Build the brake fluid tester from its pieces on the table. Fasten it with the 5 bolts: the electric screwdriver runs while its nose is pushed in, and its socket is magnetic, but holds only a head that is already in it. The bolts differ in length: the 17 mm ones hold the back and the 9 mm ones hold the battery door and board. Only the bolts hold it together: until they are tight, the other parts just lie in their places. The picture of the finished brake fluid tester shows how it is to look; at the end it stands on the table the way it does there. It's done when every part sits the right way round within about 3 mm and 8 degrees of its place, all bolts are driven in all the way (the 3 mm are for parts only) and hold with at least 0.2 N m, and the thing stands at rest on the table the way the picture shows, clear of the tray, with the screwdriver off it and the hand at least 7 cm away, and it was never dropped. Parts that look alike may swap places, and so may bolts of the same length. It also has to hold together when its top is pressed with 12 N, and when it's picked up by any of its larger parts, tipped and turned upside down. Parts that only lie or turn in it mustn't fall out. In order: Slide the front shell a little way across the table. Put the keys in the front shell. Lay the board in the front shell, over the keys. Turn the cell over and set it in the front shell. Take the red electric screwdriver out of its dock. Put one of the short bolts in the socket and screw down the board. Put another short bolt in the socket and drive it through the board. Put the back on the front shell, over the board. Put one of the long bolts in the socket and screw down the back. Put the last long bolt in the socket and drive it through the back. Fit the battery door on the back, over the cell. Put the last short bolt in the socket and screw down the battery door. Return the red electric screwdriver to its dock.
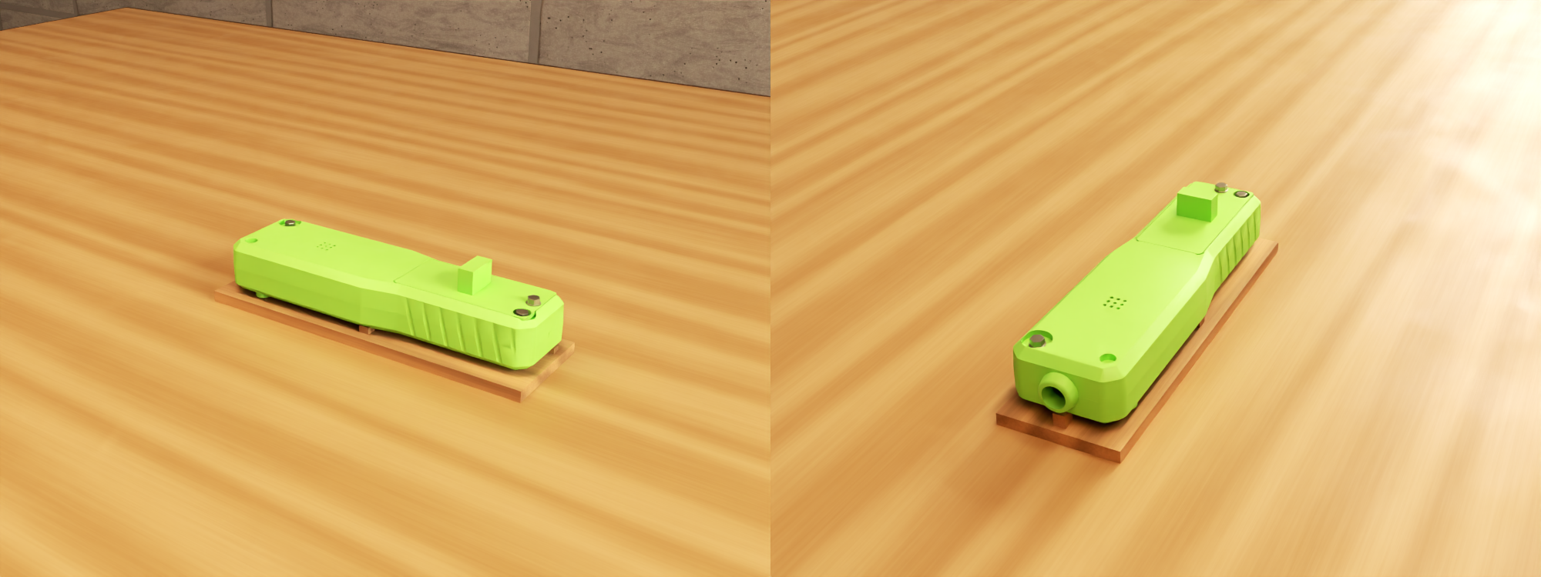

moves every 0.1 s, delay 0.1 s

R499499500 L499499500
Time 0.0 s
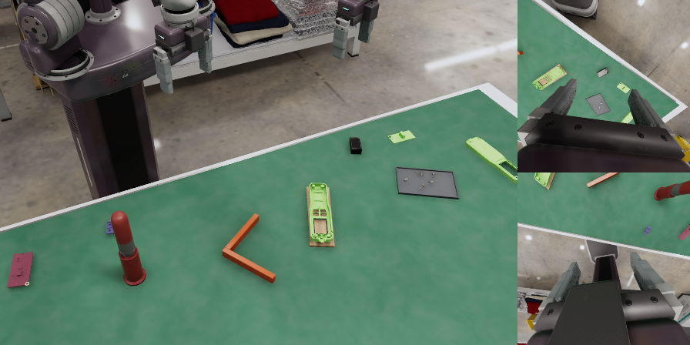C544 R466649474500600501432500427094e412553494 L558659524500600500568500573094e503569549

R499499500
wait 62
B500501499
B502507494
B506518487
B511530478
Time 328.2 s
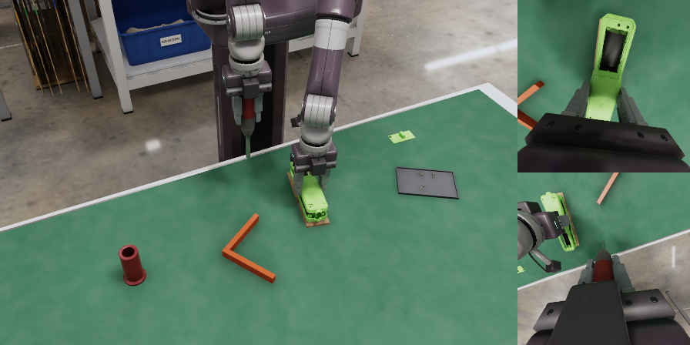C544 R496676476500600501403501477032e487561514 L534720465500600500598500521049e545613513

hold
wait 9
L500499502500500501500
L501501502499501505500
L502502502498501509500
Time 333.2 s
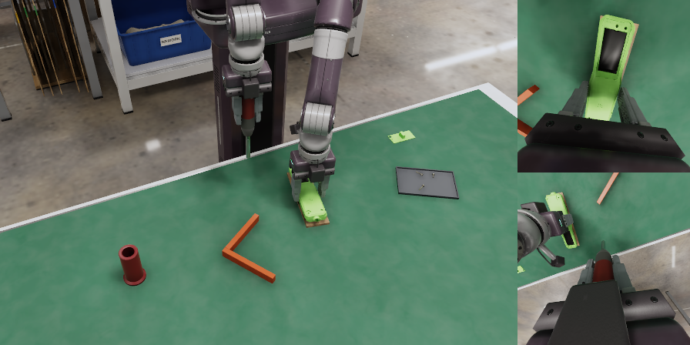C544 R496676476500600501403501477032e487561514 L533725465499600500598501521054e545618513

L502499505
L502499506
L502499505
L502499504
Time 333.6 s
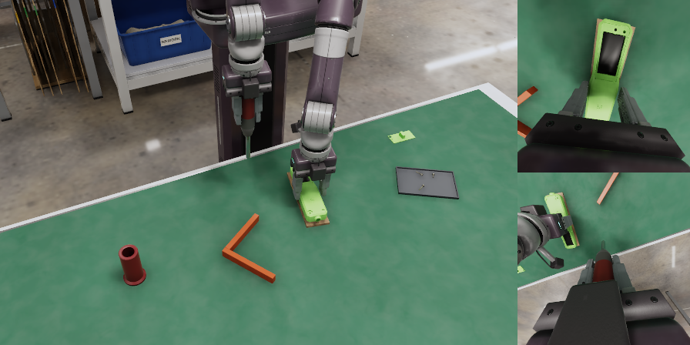C544 R496676476500600501403501477032e487561514 L534725466499600500598501521055e545616513

L502499504
hold
hold
hold
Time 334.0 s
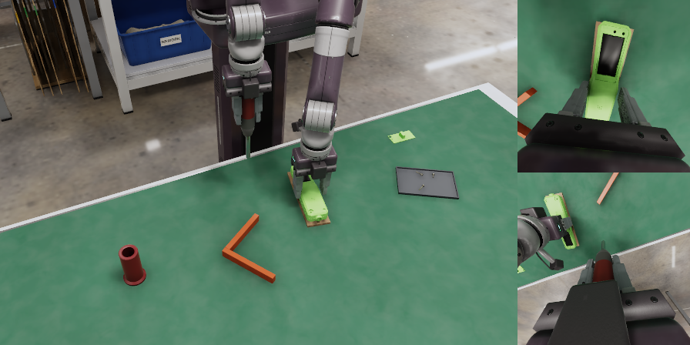C544 R496676476500600501403501477032e487561514 L534725467499600500598501521055e545615513

L500499502500501499504
L499498501
L499495500500500500504
L500493500
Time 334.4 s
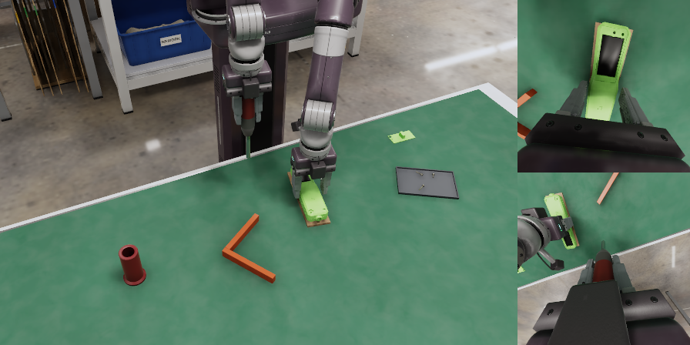C544 R496676476500600501403501477032e487561514 L534725467500600500598500520063e545616513

L499489505500500500511
L498484511
L496480518
L495479524
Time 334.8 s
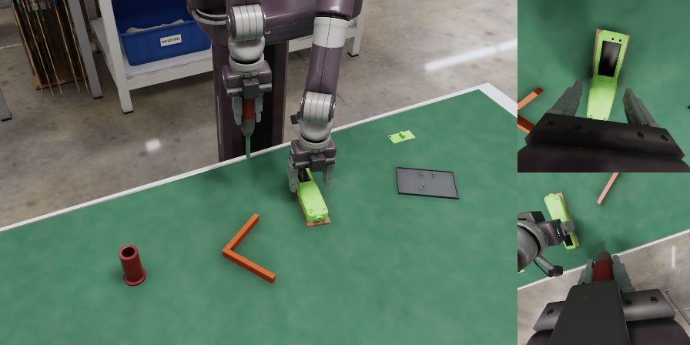C544 R496676476500600501403501477032e487561514 L534720470500600500598500520074e544610514

L495481524
L496485520
L498491514e497486502
Re500501500 L499495507
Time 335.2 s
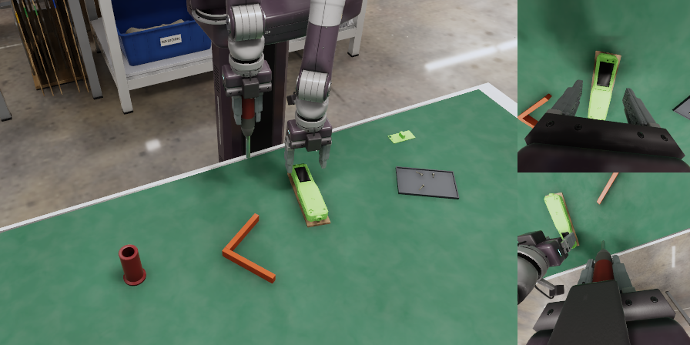C544 R496676476500600501403501477032e487561514 L531713478500600499598500520074e543599517

hold
hold
hold
hold
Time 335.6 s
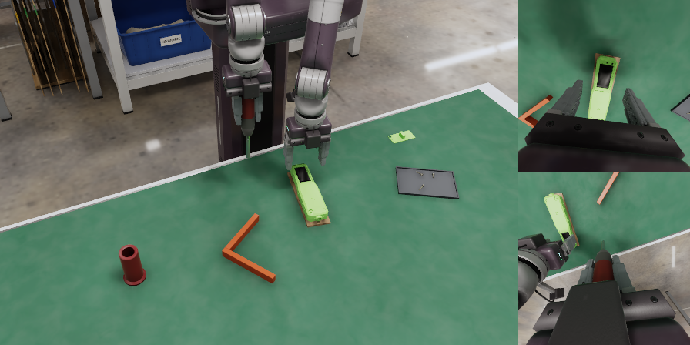C544 R496676476500600501403501477032e487561514 L531712479500600500598500520074e542597518

hold
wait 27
L503499500500501501500
L507500500500502501500
L514501498500505502460
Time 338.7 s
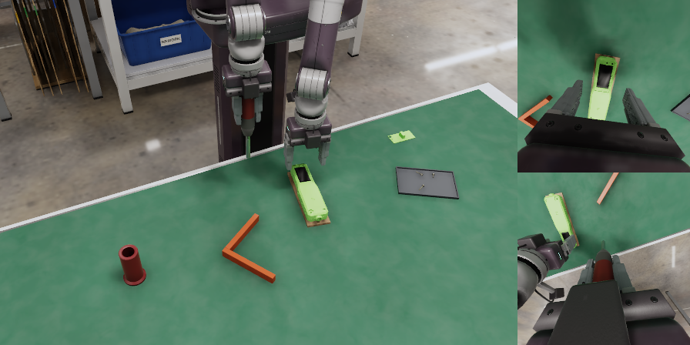C544 R496676476500600501403501477032e487561514 L532712479500600500598500519074e543598517

L522501496499509502460
L530501494499512503460
L536501493499515504476
L541502494498517505500
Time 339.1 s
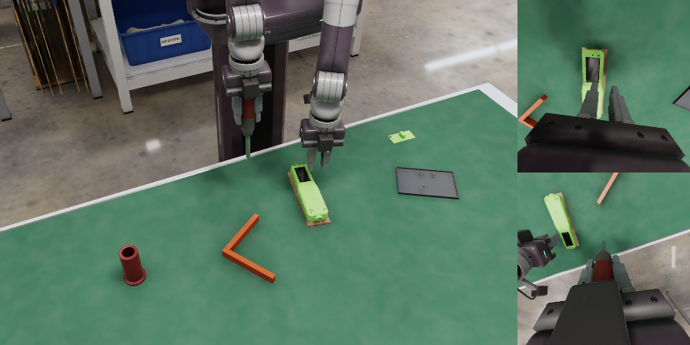C544 R496676476501600501403501477032e487561514 L540713477496600500600504508022e549598516

L543502495497517505500
L542503496496517504500
L540503497495517504500
L540502498494516503500e532503498
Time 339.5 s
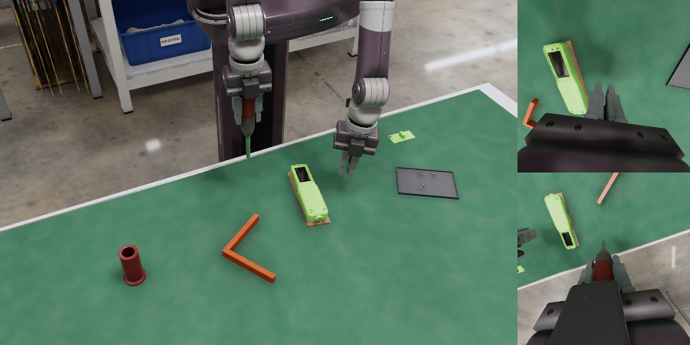C544 R497676476500600501403501477032e487561514 L557714474489599498598511483009e564600514

Re500501499 L540502499493515502500
L541502500493515502500
L542503503493516501500
L544499502491516500500
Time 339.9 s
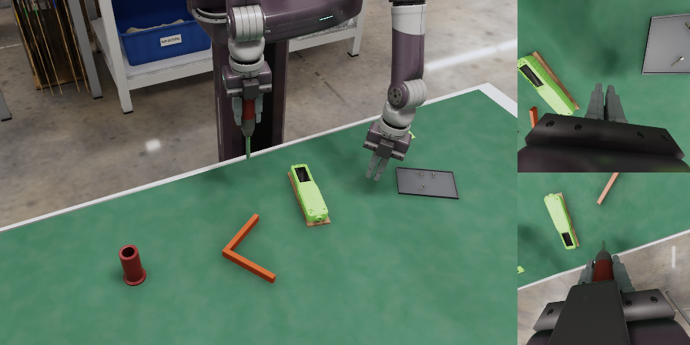C544 R496676476500600501403501477032e487561514 L574716473483598493591513460009e577602515

L543501504491515500500
L541501504492514499500
L538502505492513499500
L531503505493511499500e523505506
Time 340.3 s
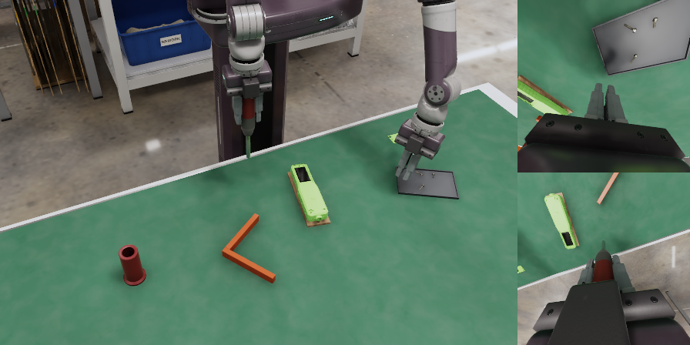C544 R497676476500600501403501477032e487561514 L592716473480597485580507440009e590603519

Re500501499 L523503505495508498500
L515503504496505498500
L507504503
L502500501
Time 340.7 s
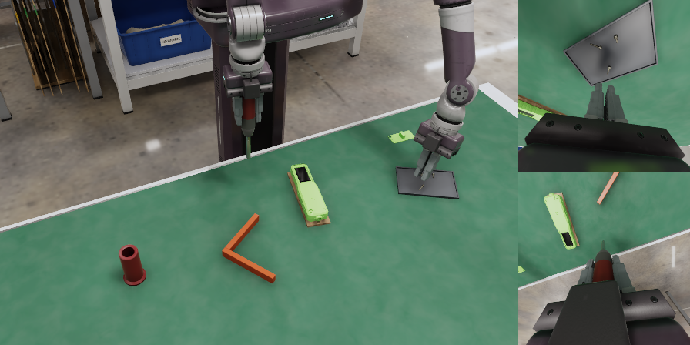C544 R497676476500600501403501477032e487561514 L603719475479596480572501430009e597606522

L500501501
hold
hold
hold
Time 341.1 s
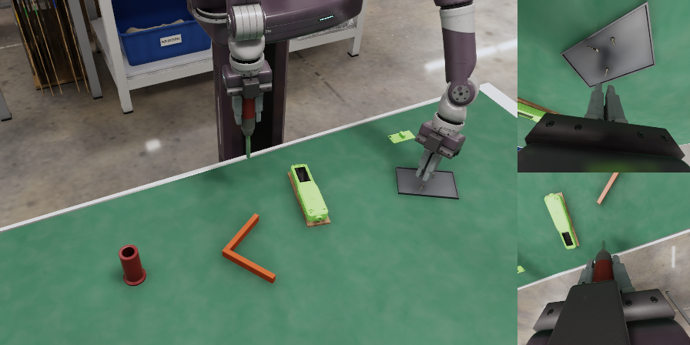C544 R497676476500600501403501477032e487561514 L604719475479596479571500430009e598606522

hold
hold
L500499501500501500500
hold
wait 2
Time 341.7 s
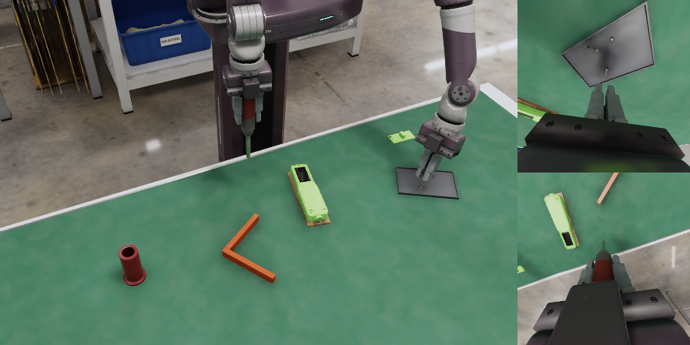C544 R497676476500600501403501477032e487561514 L604719475479596479571500429009e598606522

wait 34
L499502501
L500506501
L501511501500502500500
L501516501500503500500
L501516502
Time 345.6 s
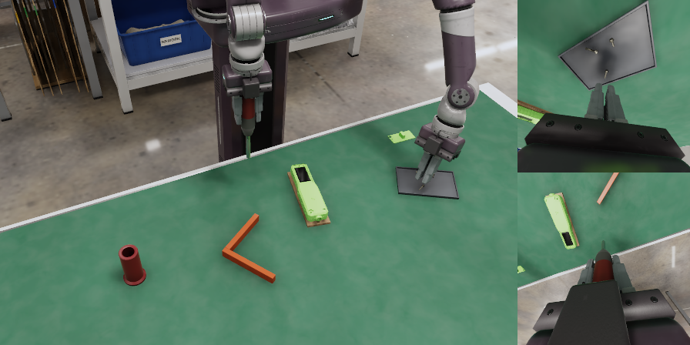C544 R497676476500600501403501477032e487561514 L604722475479596480570500429009e598609522

L501514502499501500500
L500510501
L500507501
L500504501
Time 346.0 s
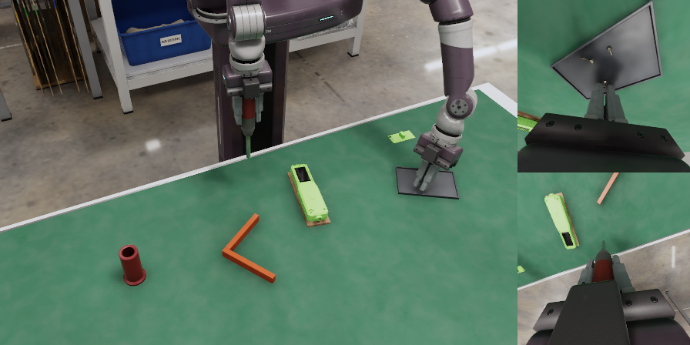C544 R497676476500600501403501477032e487561514 L604728475478596480568500427009e599615521

L500502501
hold
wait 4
L499500501500500500497
hold
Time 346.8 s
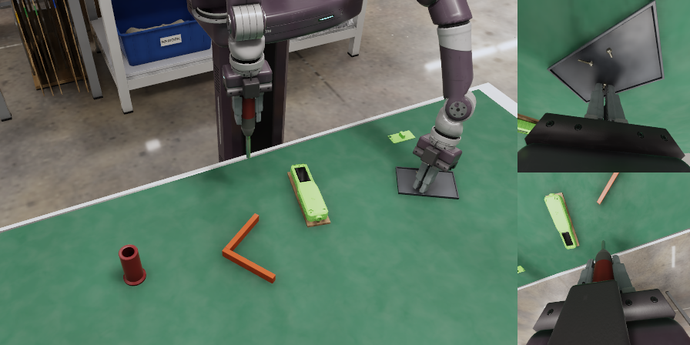C544 R497676476500600501403501477032e487561514 L604729475478596480569500427009e599616521

hold
L499500501500500500497
hold
hold
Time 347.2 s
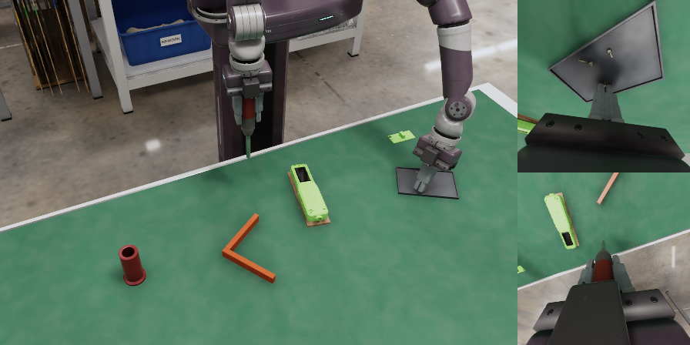C544 R497676476500600501403501477032e487561514 L604729475479596480568500427002e599616521

L500500500500500500509
hold
hold
hold
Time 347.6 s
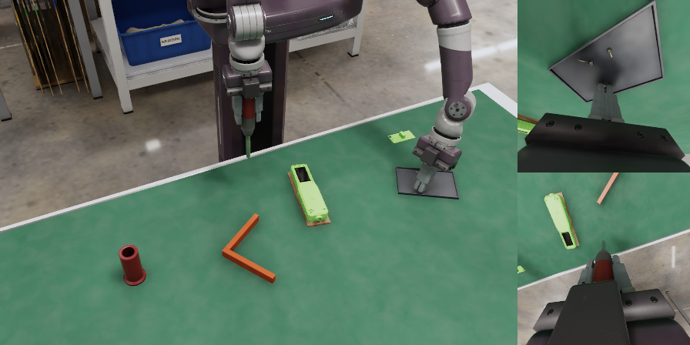C544 R497676476500600501403501477032e487561514 L604729475479596480568500427002e599616521

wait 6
L500500501500500500504
L500499501
L499496501
L499490501
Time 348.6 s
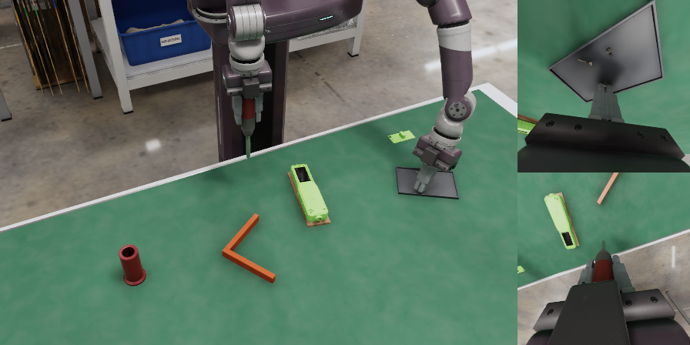C544 R497676476500600501403501477032e487561514 L604729475479596480568500427002e599616521

L499483501
L499477501
L500473501
L500475501
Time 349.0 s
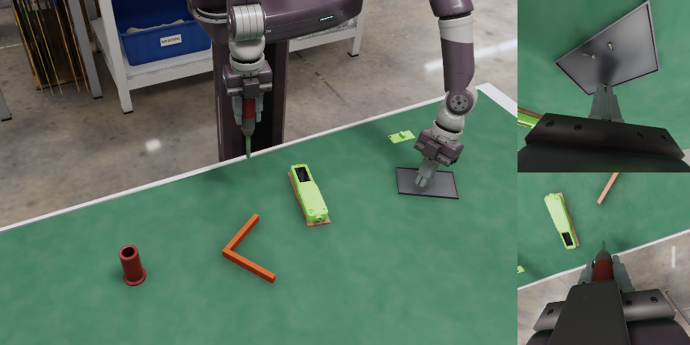C544 R497676476500600501403501477032e487561514 L604723475479596480569500427002e598611522

L500482501
L500490501
hold
hold
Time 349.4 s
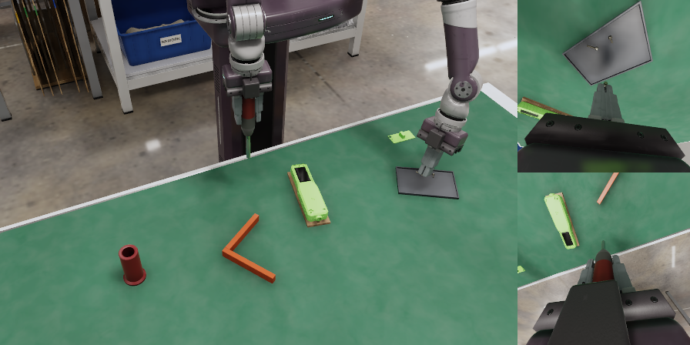C544 R497676476500600501403501477032e487561514 L604716475479596480569500427002e598604523

hold
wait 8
L499499501500500500490
R502499500500499499500 L498499501500498501500
R506499499501497498500 L497498500501495502500
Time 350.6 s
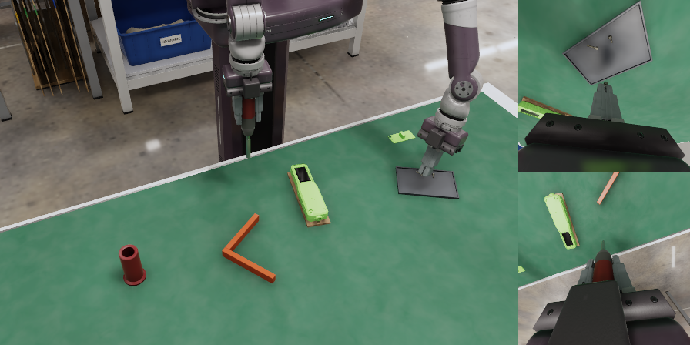C544 R497676476501600501403501477032e487561514 L604716475479596480569500427002e598604523

R512499497503494496500 L494498500502491503500
R518499495505491494500 L491499500503486504500
R525501492506488492500 L488499499504481506500
R531502489506486489500 L485498499505478508500
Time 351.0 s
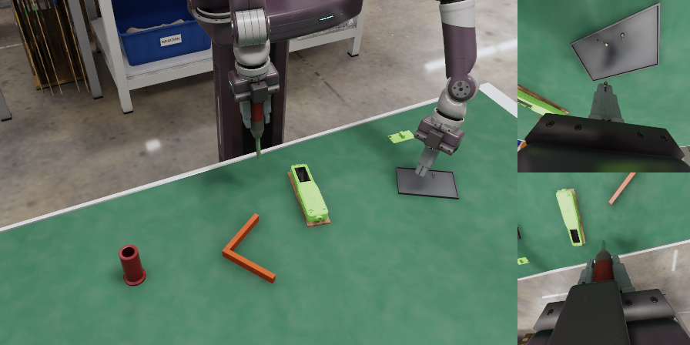C544 R503676474507600507406508467032e488562511 L601715475477595480579506440002e597603522

R536502488505484486500 L482498499506475509500
R539502488504483484500 L481498500507474510500
R540500488503483482500 L482498500507474510500
R541499487501483480500 L482499499507474509500
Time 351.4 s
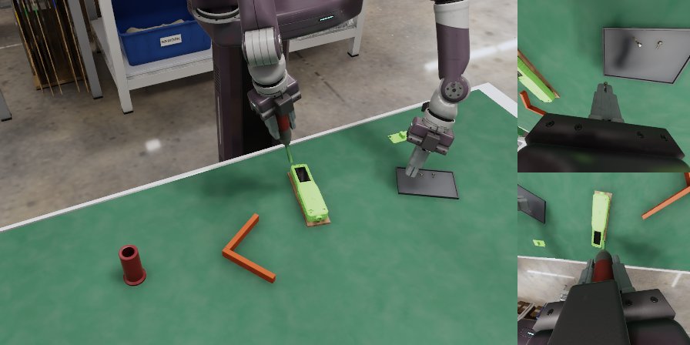C544 R518678468523596517420529448032e491568503 L594715474472594480594522473002e594603521

R541499487500485481500 L482499499508474509500
R538501489499487483500 L483498499508474509500
R531502492498490486500 L483497499508474510500
R524503496498493489500 L483497500508474510500
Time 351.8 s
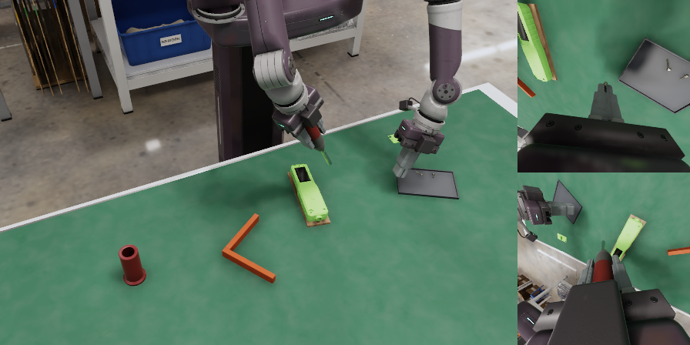C544 R535678463542587524442546433032e495577496 L586715473468593479593535514002e592602520

R515504500499496493500 L484497500509474509500
R509505502 L484497500509475509500
R504504503 L483498500509475510500
R502502502 L483498500510475510500
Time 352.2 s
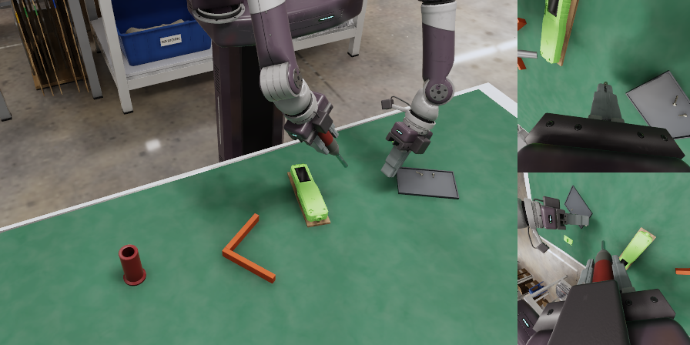C544 R541681462548584526449550430032e497582493 L580714473464591478575542551002e589601519

L482497500510475510500
L482496500510475509500
R499498501500500499500 L483496500510475509500
L484496500511475510500
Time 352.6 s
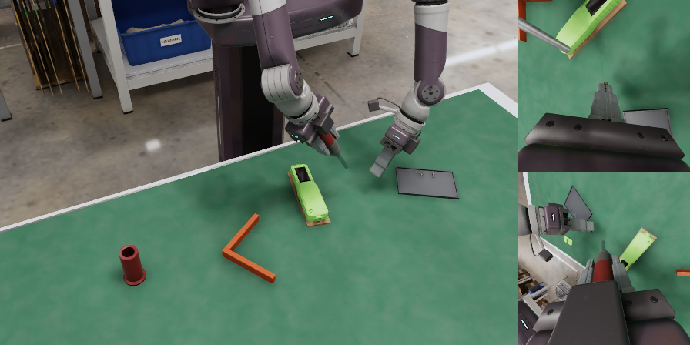C544 R541681462548584525449550430032e497582493 L572713472460589478544540580002e586601518

L484497501511475510500
L485497501511475509500
L485497501512475509500
L484497502512476510500
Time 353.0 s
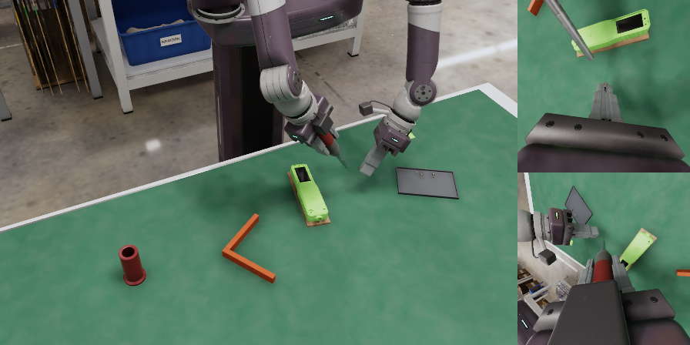C544 R541681462548584526450550430032e497582493 L566712472456587477506528596002e583600517

L485497502512476510500
L486496502511477509500
L488496501510481508500
L490497501508485506500
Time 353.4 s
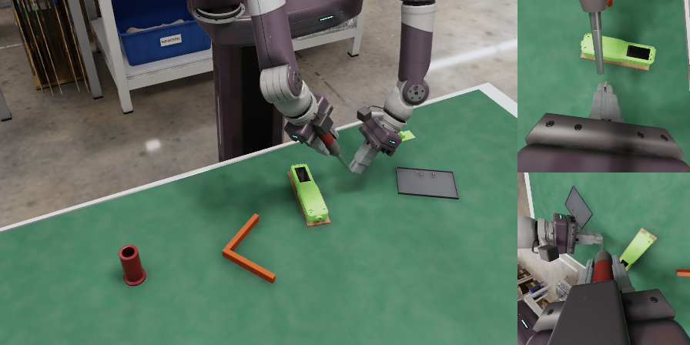C544 R541681462548584526450550430032e497582493 L559711472453585476470510595002e581600516

L493499502506489504500
L496499501503493503500
L498499501501496502500
hold
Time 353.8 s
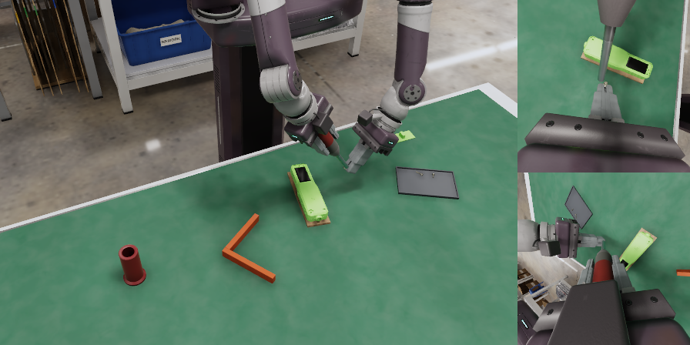C544 R541681462548584526450550430032e497582493 L557711472451584476457501590002e579599516

L500499501500500500500
hold
hold
hold
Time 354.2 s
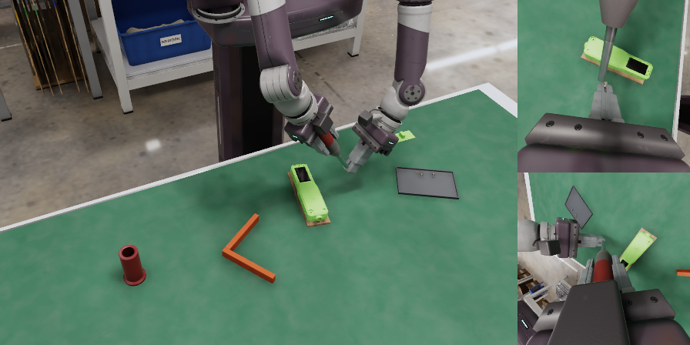C544 R541681462548584525450550430032e497582493 L557711472451584476456500590002e579600516

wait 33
R500500503
R499502504
R497504505
R496505506
R498504505
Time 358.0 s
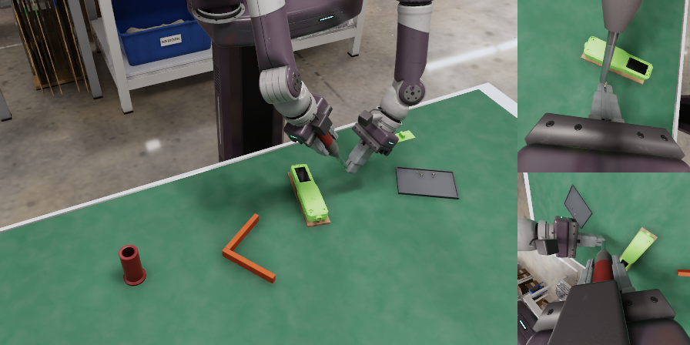C544 R540683463548584525450550430032e497583493 L557711472451584476456500590002e579600516

R500502504 L500498502
R501501503
R501501503
R501501502
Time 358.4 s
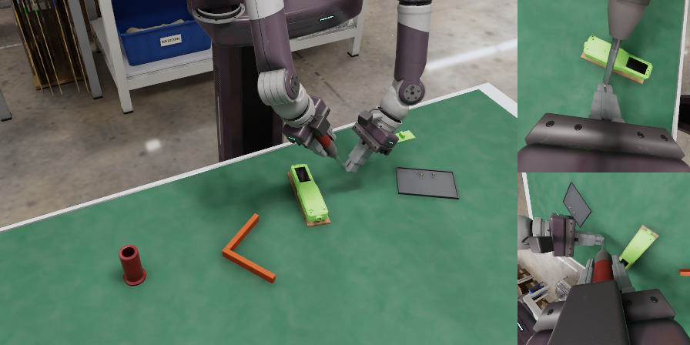C544 R540684464548584526450550430032e497583493 L557711472451584476456500590002e579599516

hold
hold
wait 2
R501500502498498500500
R501501502494491498500
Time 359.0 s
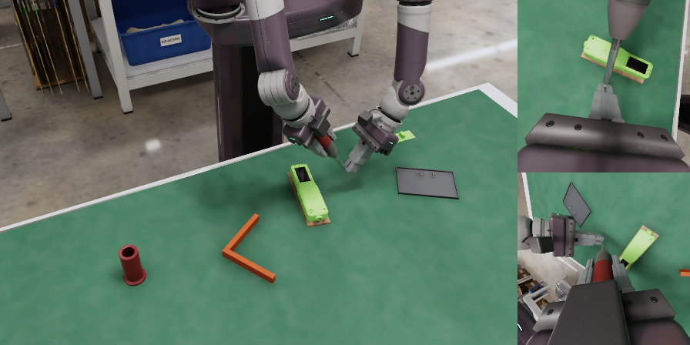C544 R540685464548584526450550429032e497584493 L557711472452584476456500590002e579599516

R501501503489481494500
R501501503481467490500 L499497500
R501500502475457487500
R501500502472452486500
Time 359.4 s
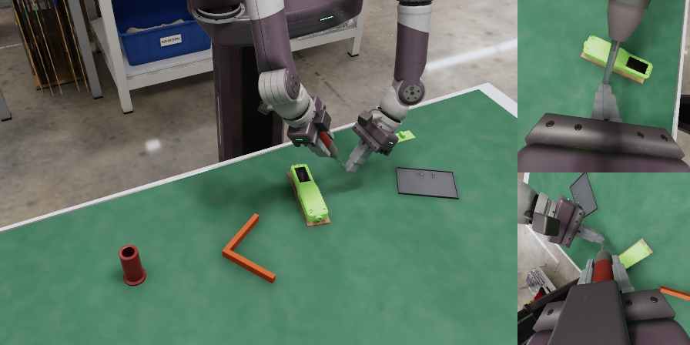C544 R540685464548584525483536408032e497584494 L557711472452584476456500590000e579599516

R501499501472452486500
R501499501473453487500
R500499501479463489500
R500499501494488496500
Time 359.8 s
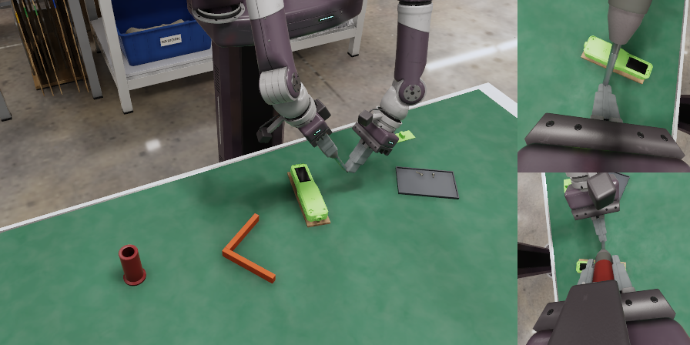C544 R540685464548585523550495414032e497586496 L557711472451584476456500590000e579599516

R500499501505509502500
R500498501506511503500
hold
hold
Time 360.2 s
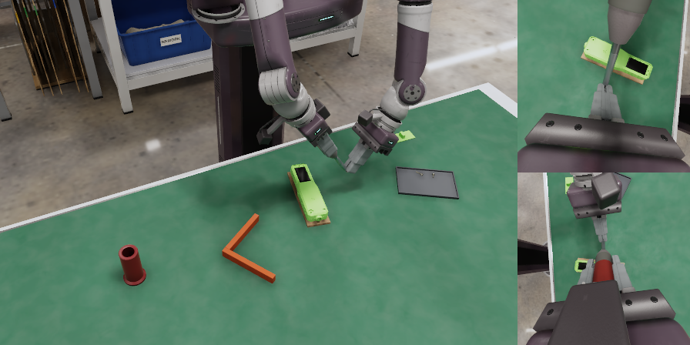C544 R540685464548584524547498412032e496586496 L557711472451584476456500590002e579599516

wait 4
L500500501500500500514
hold
hold
hold
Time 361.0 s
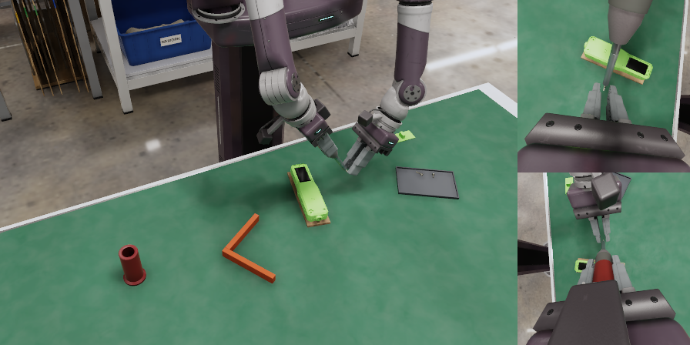C544 R540685464548584524547498412032e496586496 L557711472451584476456500590016e579600516

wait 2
L500498502
L501497502
L503494502
L505491503
L506490504
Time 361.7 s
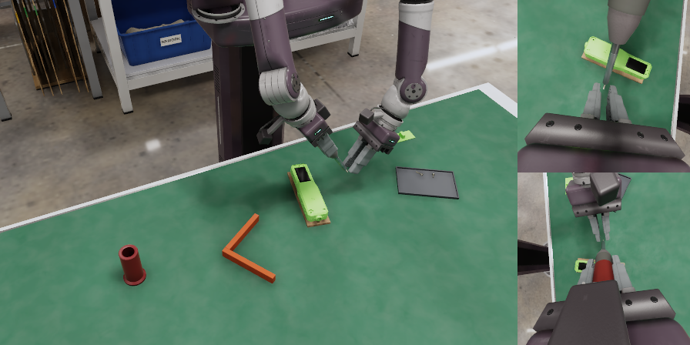C544 R540685464548584524547498412032e496586496 L558709472451584476456500590016e579599516

L506491504
L504494503
L501497502
hold
